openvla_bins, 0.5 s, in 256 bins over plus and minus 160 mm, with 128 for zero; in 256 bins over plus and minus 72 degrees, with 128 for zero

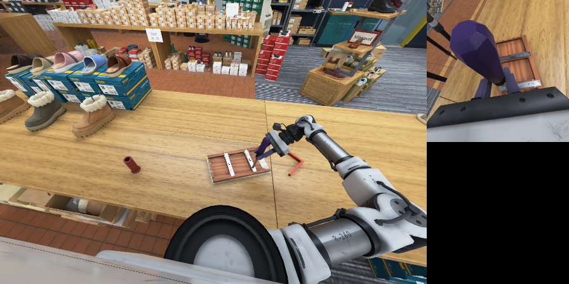R 208 57 655, -74 56 37, -24 -74 62, 27. Base. Head 9 50. Camera 694, 0 -64 -77

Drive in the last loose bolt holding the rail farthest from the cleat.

128 128 128 128 128 128 0 128 128 128 128 128
